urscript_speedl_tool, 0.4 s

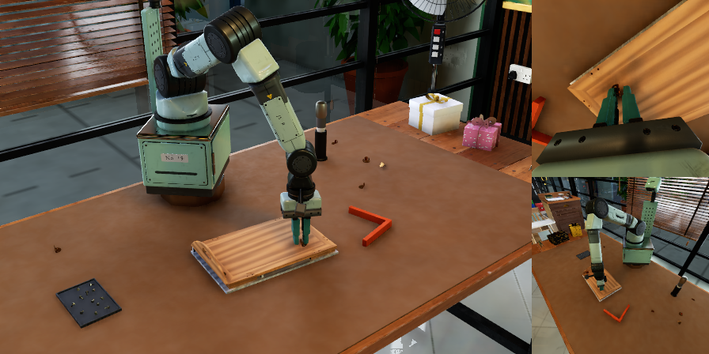R 70 835 1320, 0 100 0, -99 0 -12, 13. Camera 875, -1 45 89, 100 2 0

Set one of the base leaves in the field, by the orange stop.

speedl(in_tool([0.000, 0.000, 0.000, 0.00, 0.00, 0.00]), a=5)
rq_move(254)
